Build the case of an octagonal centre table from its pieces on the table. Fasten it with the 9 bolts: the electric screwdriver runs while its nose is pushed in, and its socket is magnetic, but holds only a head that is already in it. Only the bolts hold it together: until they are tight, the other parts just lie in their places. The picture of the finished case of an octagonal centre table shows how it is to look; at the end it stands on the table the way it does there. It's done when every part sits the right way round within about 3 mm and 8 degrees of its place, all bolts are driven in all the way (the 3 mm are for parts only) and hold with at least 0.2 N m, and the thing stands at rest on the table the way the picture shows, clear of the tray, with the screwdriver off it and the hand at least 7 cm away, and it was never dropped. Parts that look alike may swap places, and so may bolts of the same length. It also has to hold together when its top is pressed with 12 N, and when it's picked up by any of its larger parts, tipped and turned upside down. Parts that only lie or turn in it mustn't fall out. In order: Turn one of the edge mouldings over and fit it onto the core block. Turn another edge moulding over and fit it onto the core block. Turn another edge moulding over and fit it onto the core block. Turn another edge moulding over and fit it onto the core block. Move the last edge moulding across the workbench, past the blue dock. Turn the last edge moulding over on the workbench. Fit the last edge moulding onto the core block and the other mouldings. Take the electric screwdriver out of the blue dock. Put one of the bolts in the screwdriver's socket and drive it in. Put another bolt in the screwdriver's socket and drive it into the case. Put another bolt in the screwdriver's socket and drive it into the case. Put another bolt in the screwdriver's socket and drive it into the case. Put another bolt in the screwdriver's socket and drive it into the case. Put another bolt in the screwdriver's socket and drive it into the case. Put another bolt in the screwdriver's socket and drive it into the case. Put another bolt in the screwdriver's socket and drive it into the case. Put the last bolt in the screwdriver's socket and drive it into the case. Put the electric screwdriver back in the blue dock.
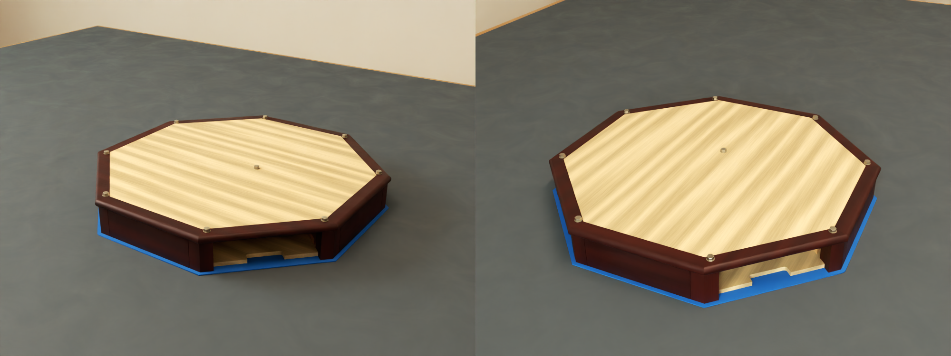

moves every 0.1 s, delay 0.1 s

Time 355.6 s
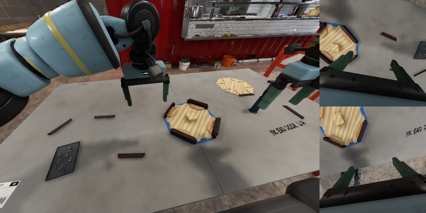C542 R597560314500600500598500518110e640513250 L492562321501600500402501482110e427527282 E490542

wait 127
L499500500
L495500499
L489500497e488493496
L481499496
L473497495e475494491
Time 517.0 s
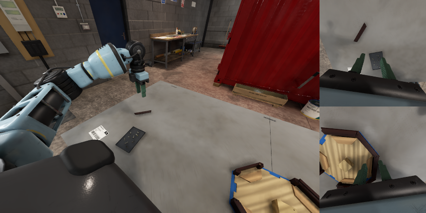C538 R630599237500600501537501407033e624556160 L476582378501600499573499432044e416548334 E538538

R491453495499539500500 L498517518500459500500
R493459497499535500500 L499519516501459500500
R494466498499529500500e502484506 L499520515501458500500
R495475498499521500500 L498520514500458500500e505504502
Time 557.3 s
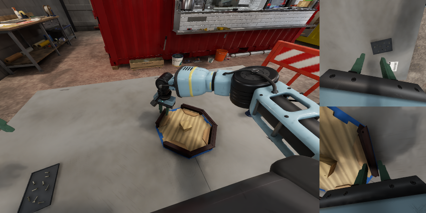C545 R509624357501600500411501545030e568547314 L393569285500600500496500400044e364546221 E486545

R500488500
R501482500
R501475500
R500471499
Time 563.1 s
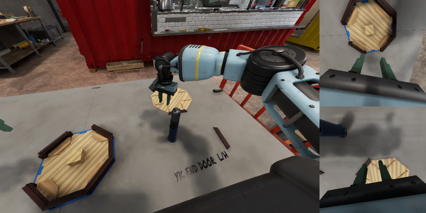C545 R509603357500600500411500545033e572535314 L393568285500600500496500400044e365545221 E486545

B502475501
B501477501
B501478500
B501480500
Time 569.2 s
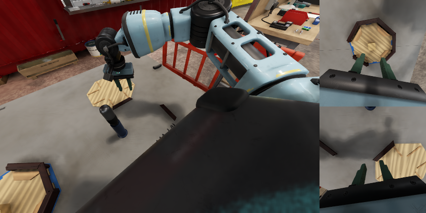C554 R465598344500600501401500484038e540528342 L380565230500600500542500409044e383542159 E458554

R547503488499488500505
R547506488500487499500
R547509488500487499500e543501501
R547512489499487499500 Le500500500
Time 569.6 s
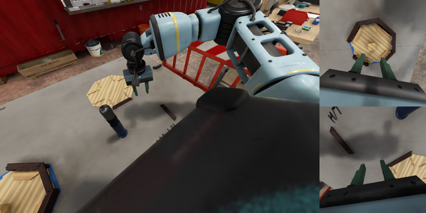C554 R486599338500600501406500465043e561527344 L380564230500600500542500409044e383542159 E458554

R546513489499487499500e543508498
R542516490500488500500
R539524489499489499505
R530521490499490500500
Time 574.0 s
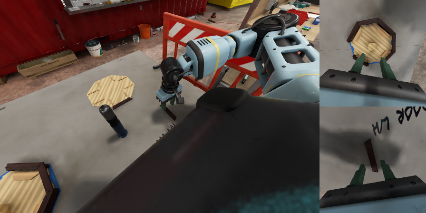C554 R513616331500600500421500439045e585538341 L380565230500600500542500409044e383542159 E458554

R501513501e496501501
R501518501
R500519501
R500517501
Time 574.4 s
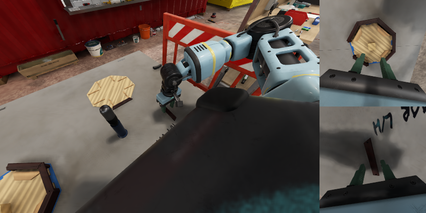C554 R513623331500600500421500439045e583540342 L380565230500600500542500409044e383542159 E458554

R500512501
R500507500
R500503500
hold
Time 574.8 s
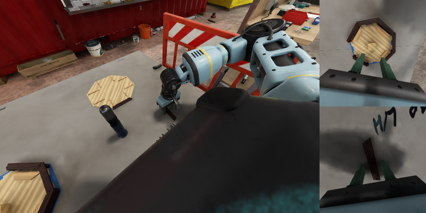C554 R513627331500600500421500439045e583541342 L380565230500600500542500409044e383542159 E458554

hold
R500500500500500500470
hold
hold
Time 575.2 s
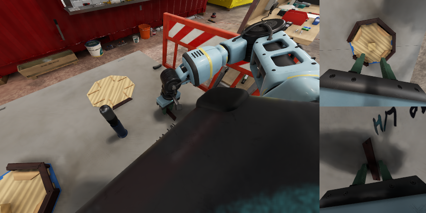C554 R513627331500600500421500439021e583541342 L380565230500600500542500409044e383542159 E458554

hold
hold
R500500500500500500492
hold
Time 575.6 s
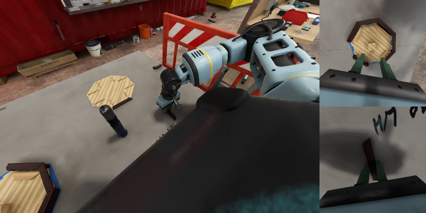C554 R513627331500600500421500439020e583541342 L380565230500600500542500409044e383542159 E458554

hold
hold
hold
hold
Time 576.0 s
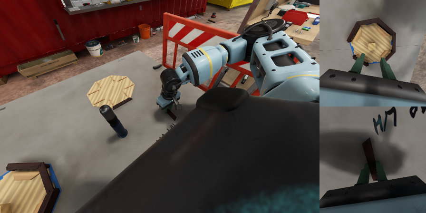C554 R513627331500600500421500439020e583541342 L380565230500600500542500409044e383542159 E458554

hold
hold
R500500500500500500504
hold
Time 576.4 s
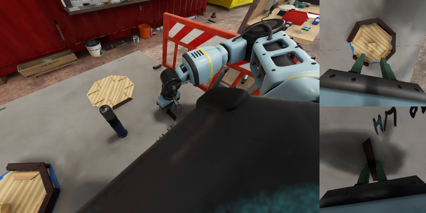C554 R513627331500600500421500439014e583541342 L380565230500600500542500409044e383542159 E458554

hold
hold
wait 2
R500500500500500500504
hold
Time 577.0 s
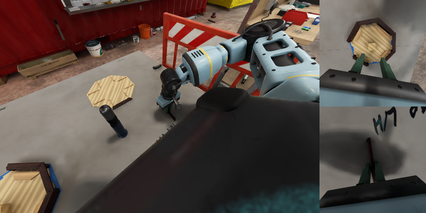C554 R513627331500600500421500439018e583541342 L380565230500600500542500409044e383542159 E458554

hold
R500500500500500500497
hold
hold
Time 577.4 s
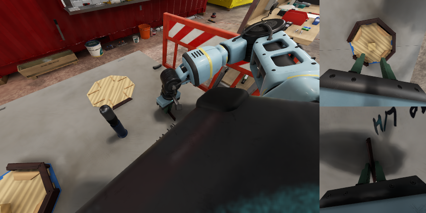C554 R513627331500600500421500439015e583541342 L380565230500600500542500409044e383542159 E458554

hold
hold
hold
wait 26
R500499500 L502500504501500499500
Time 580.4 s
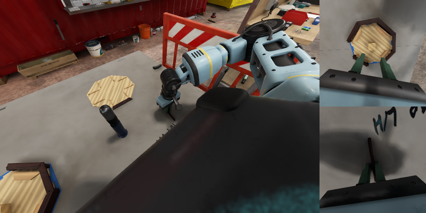C554 R513627331500600500421500439015e583541342 L380565230500600500542500409044e383542159 E458554

R500500500 L500500500500500500500
hold
hold
hold
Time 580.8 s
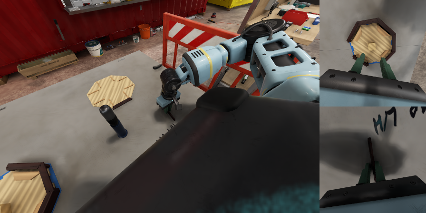C554 R513627331500600500421500439015e583541342 L380565230500600500542500409044e383542159 E458554

hold
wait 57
R500500500500500500485
hold
hold
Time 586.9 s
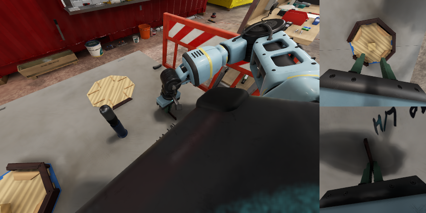C554 R513627331500600500421500439007e583541342 L380565230500600500542500409044e383542159 E458554

hold
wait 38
L500500501
R500498500 L501498504501498499500
R499494500500498500500 L503495508501495498500e499495505
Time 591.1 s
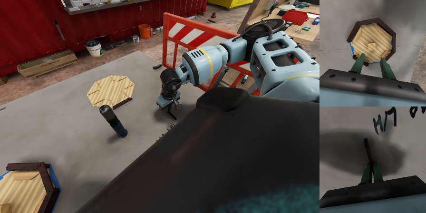C554 R513627331500600500421500439007e583541342 L380565230500600500542500409044e383542160 E458554

R497487500499493502500 L506493515502491497500e498490509
R495481499498488503500 L508492521503487496500e498489513
R492474499498481504500 L511490529504483494500e498487518
R486467500498475506500e505490498 L513490536504480492500e498483521
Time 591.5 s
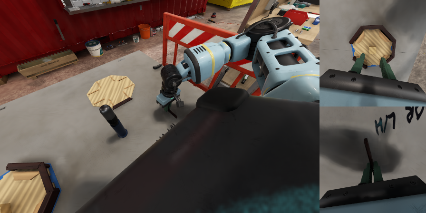C554 R511621331497600498430497429007e584538341 L382563238505600504557501418044e382538166 E458554

R482465498497469507500 L513493539504478491500
R479463495497465509500 L514491541504477491500
R474461496498463511500 L515490543504477490500
R472465497499462511500 L515495543502478489500
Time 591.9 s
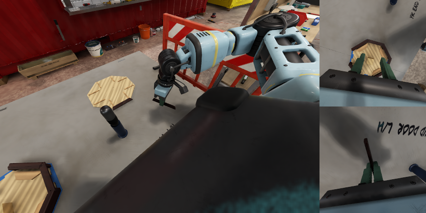C554 R502605330487599491473488405007e584536341 L388559256516598514581495441044e381536179 E458554

R469468498501462512500e485490503 L514497543502478489500e502496529
R466470497501462514500 L514497543502478488500
R463473497502463515500 L514497542501478488500
R462477497503464515500 L514500541500478487500
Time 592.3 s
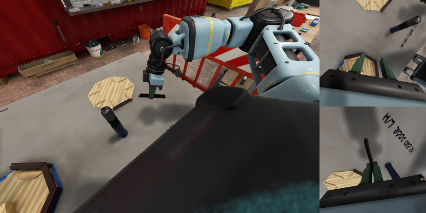C554 R487593329477595481532489406007e576534344 L394559275528593523593479471044e382537193 E458554

R461477497505464516500e475497504 L514499542500479487500
R460479497506464517500 L513500543499479486500
R459481497506465518500 L514500543499479486500
R458484496507466518500 L515502544498480485500
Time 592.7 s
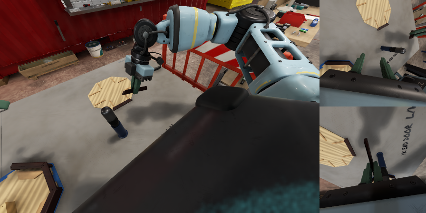C554 R470584328467590472577509437007e563535345 L400559294538587532591459503044e385538206 E458554

R458485495509467520500 L515502544497481484500
R458487495509467521500e470507500 L515502542497481484500
R457490496510468521500 L515503540497482485500
R455490495511469522500 L514506538497484486500
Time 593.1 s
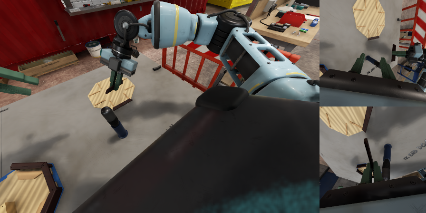C554 R451577326458583463591540485007e549538345 L407560313548578540574440530044e391540219 E458554

R455492496512470522500 L513507532497487488500
R458495498512473521500 L512510526498490490500
R464496498510477518500 L509510519499493494500
R471497498508482515500 L507509514499496497500
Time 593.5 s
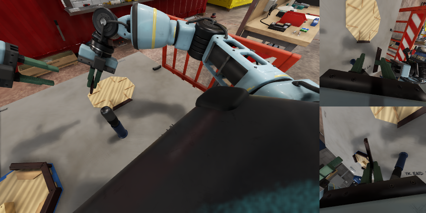C554 R432574324450575456570564530007e534544342 L413563326553571546555430545044e397543228 E458554

R480498498506488511500 L505507508499498498500
R488500499504492507500 L504505505500499499500
R494499500502496504500
R498500500 L500501500
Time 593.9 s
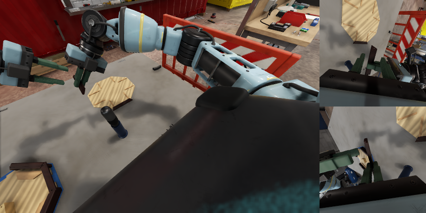C554 R424573323448571453554570546007e529546340 L415566330554570547552429547044e398544230 E458554

hold
hold
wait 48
L501501501
L502502501
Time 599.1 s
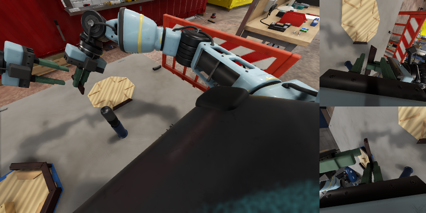C554 R424573324447571453553571547007e529546340 L415566330553570547553429547044e398544230 E458554

L504505502
L506508504
L507510505
L508510505
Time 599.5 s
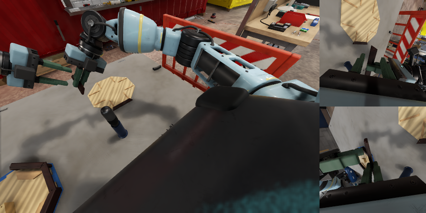C554 R424573324447571453553571547007e529546340 L417569331553570547553429547044e399546231 E458554

L507509505
L505506503
L503503502
hold
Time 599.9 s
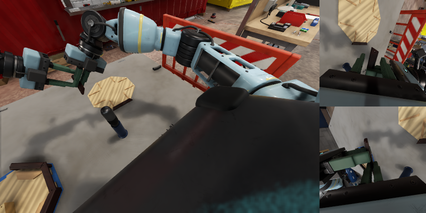C554 R424573324447571453553571546007e529546340 L420572333553570547553429547044e400547232 E458554

hold
L499500500499500500470
hold
L500500500
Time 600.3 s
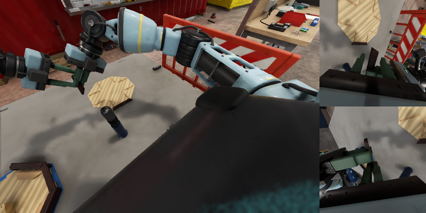C554 R424573324447571453553571547007e529546340 L420572333553571546552429547036e400547232 E458554

hold
hold
hold
hold
L500500500500500500492
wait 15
E507498
E527494
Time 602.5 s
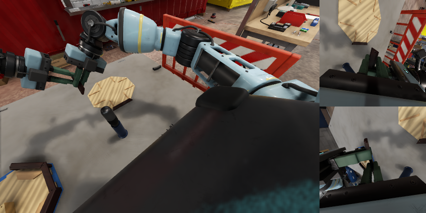C554 R424573324447571453553571546007e529546340 L420572333553571546553429547020e400547232 E459554

E556488
E589481
E618474
E638470
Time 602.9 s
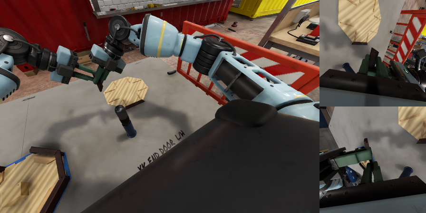C551 R451574340437571468564571531007e557547329 L449573350564571531563429532020e404548258 E474551

E648468
E647468
E635471
E612476
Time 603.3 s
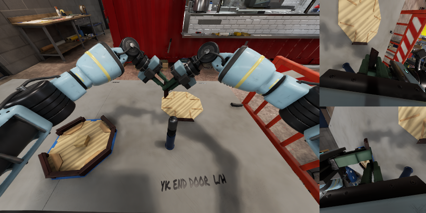C543 R527577348430571512570571487007e605550276 L531576357569571487570429488020e440551310 E510543

E581483
E546490
hold
hold
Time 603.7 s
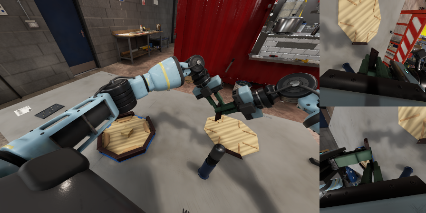C539 R565579332439571535561571464007e614551238 L573578339561571464562429465020e471552325 E530539

hold
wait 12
R500500500500500500504
hold
R500500500500500500514
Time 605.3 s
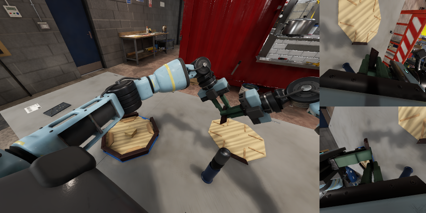C538 R567579331439571536561571464007e615551236 L574578338560571463561429465020e472552326 E531538

R500500500500500500503
hold
hold
R500500500500500500512
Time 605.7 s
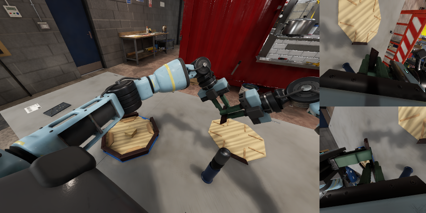C538 R567579331439571536561571464010e615551236 L574578338560571463561429465020e472552326 E531538

hold
hold
hold
R500500500500500500512
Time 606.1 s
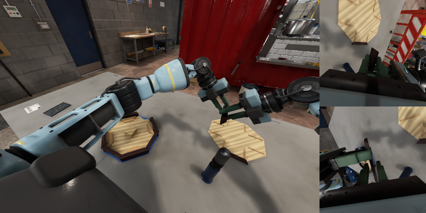C538 R567579331439571536561571464022e615551236 L574578338560571463561429465020e472552326 E531538

hold
R501499499500500500508
R503496498
R505493496500500500503 L499499500
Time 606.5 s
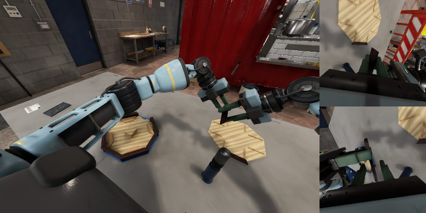C538 R567578331439571536561571463042e615551236 L574578338560571463561429465020e472552326 E531538

R508490494 L496498502501501500500
R511487493 L491497505502502500500
R514485489498502499500 L482497509505504500500
R517485484495504499500 L474497512507507501500
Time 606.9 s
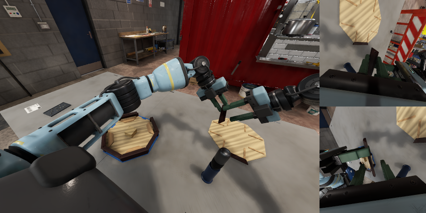C538 R571573328439571536561570463045e617549233 L571577340560572464561430461020e469552327 E531538

R519487478493506498500 L466499515510510502500
R521488474491508498500 L461502518513512502500
R521491470488510498500 L456504520514514502500
R521493468486512497500 L453505521514516503500
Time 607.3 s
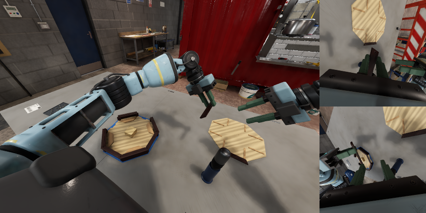C538 R580568317445577533558563448045e623543224 L555577347553579468554440441020e458550330 E531538

R522496466486513496500e511483475 L452508522515517504500
R523498465486514496500 L452510522515517504500e472497504
R523499464487514496500 L452511521513517505500
R523498464488514495500 L453511521513518505500
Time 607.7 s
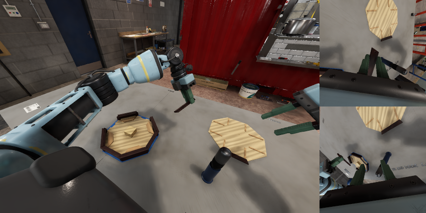C538 R589565302456586527547547426045e627536212 L534580356541588475538459417020e445548332 E531538

R523502464487515495500 L453517521512519505500
R522501465488515495500 L454517522512519505500
R522502465489515494500 L455521521511518506500
R522502464489516494500 L456525520510519506500
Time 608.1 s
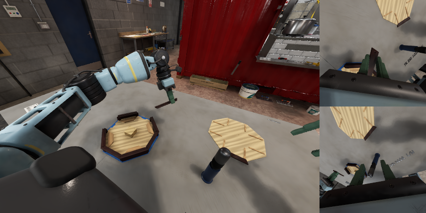C538 R600566286469593519531529409045e630534200 L513587366528595483515478404020e435550331 E531538

R523503465490516494500 L459528519510519506500
R524504465491516494500 L461532518510519507500
R524505465491516493500 L465536516509520508500
R523506465491516493500e501498475 L470537515507519508500
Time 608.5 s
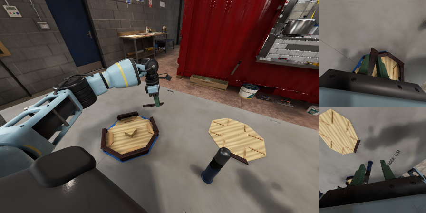C538 R610567270481598512509514401045e632534189 L496601374514599491487493401020e427554330 E531538

R522508467492516493500 L475537513506517507500
R521510470493515493500 L479536511506515506500
R517510473494513493500 L484531508504511504500
R514508477495511494500 L490525506503508503500
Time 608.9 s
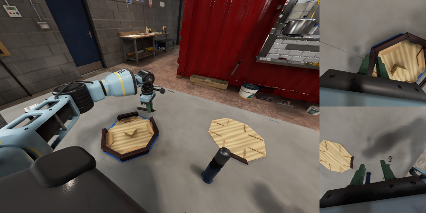C538 R619571256494600504486503401045e632535179 L485617379503600498463499407020e425559330 E531538

R510506484497507496500 L495517504502505502500
R506505490498505498500 L498510501
R502503495 L499504500
hold
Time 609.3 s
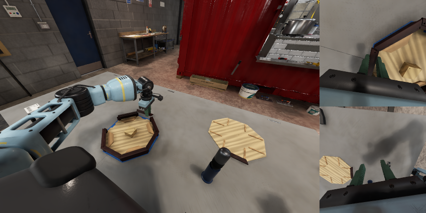C538 R623574250500600500475500403045e631536175 L483624381500600500457500410020e425560329 E531538

hold
hold
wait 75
L500501500
L499502500499500501500
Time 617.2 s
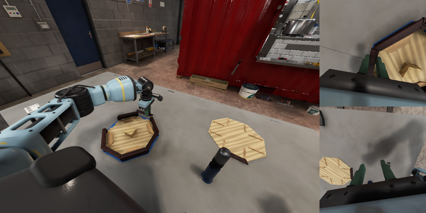C538 R623574250499600500475500403045e632536175 L483624381501600500458500409020e425561329 E531538

L499504500
R501500500 L499505499499500501500
L499506499
R500500500 L499505500
